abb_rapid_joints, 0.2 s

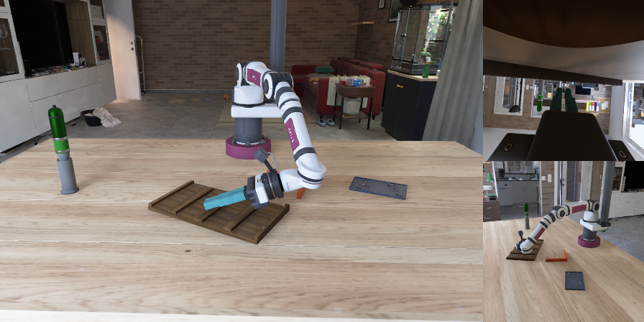R joints -16 85 47 -100 108 -79, 508 -83 41, 0 -95 -32, 100 0 1, 6. Camera 1231 17 410, -94 -3 -34, -3 100 0
MoveAbsJ [-16.2,85.1,47.4,-99.9,107.8,-79.0], vmax, fine, tool0;
g_MoveTo 6.1;

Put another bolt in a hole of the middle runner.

MoveAbsJ [-16.1,85.8,46.3,-100.0,107.9,-79.3], vmax, fine, tool0;
g_MoveTo 3.4;
